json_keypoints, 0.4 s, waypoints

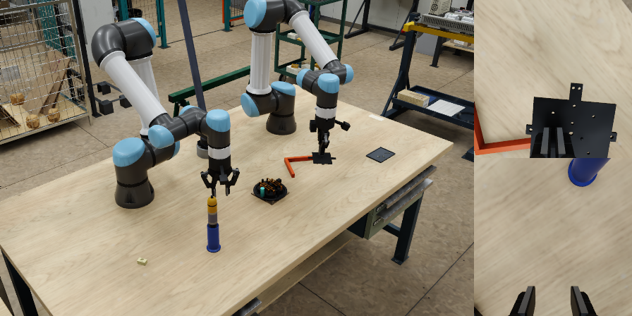R 383 -261 124, 0 1 -100, -55 -83 -1, 36. L 482 176 158, 0 1 -100, 74 -67 0, 4. Camera 1393 -1133 1067, -62 59 -52, 68 73 0
{"right": {"points": [383.6, -262.5, 244.3, 398.8, -237.7, 124.6, 368.0, -284.3, 124.1]}, "left": {"points": [482.3, 175.3, 278.3, 491.4, 167.9, 158.2, 473.3, 184.3, 158.3]}}

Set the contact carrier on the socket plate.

{"right": {"points": [375.3, -382.0, 240.9, 378.6, -354.7, 120.7, 370.6, -410.0, 121.0]}, "left": {"points": [418.4, 80.1, 256.1, 428.6, 78.6, 136.1, 409.2, 83.4, 136.1]}}
